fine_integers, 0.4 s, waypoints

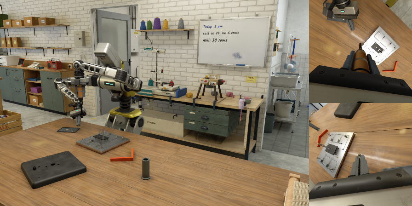R 428 -33 80, 54 55 -63, 47 -82 -32, 3. L 457 49 314, 0 0 -100, -36 93 1, 35. Base. Camera 1592 1381 666, -82 -52 -24, -54 84 0
42764,-3286,8048,-24230,-4559,-9540,276,45749,4939,31413,5744,-30878,-82,3537,0,0,0

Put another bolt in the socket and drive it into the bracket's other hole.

43969,-709,8711,-21675,-6966,-11233,0,45733,4951,31517,5737,-30884,23,0,-5,-1,-2
